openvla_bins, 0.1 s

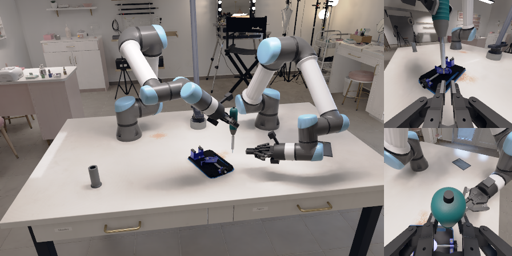R 176 -23 1284, 66 40 63, 52 36 -77, 35. L 272 106 1329, -90 2 43, 39 -41 83, 10. Camera 785, -3 -90 -44

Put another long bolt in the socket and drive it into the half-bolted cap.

116 125 135 128 128 128 75 143 125 135 123 133 117 30
